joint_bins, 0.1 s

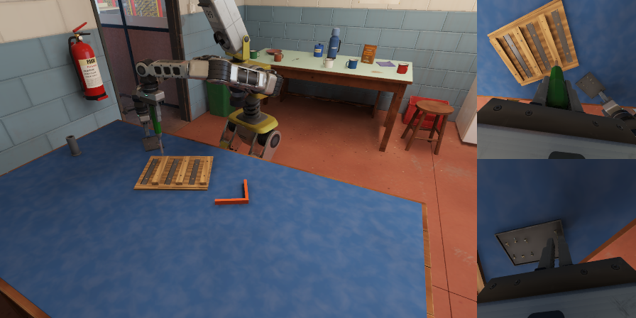R joints 59 68 -71 106 -104 83 56, 406 -338 41, 1 0 -100, -34 -94 -1, 9. L joints 112 -2 -104 63 -64 88 71, 481 -49 248, 0 0 -100, 17 -99 0, 28. Torso joints 359. Base. Camera 977 959 734, -59 -60 -55, -71 70 -1

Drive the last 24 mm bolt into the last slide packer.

128 128 128 128 128 128 128 22 128 128 128 128 128 128 128 0 128 128 128 128
